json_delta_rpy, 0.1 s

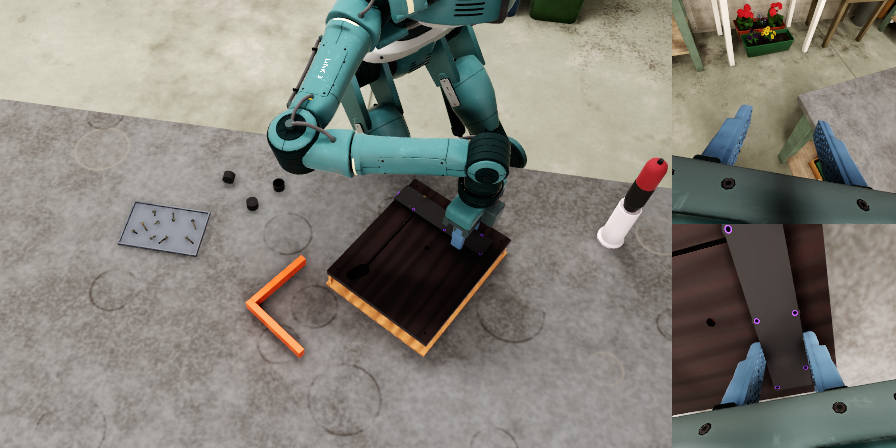R 431 -306 825, 0 0 -100, -25 97 0, 38. L 514 327 1027, 80 18 -58, 21 -98 -1, 62. Base. Camera 805 -861 1830, -44 32 -84, 59 81 0

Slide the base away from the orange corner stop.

{"right": {"grip": 0.18}}
